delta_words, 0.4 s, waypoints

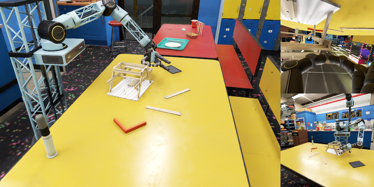R 77 601 1472, -1 19 -98, 100 8 0, 4, tips 0 -15 158, 30 125 157, 0 12 160, -30 123 158. Base. Camera 729, 0 49 87, 100 1 0

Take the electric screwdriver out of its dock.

R right 1 up 21 away 12 tipaway 0 open 1t500500500i500500500m500500500r500501499
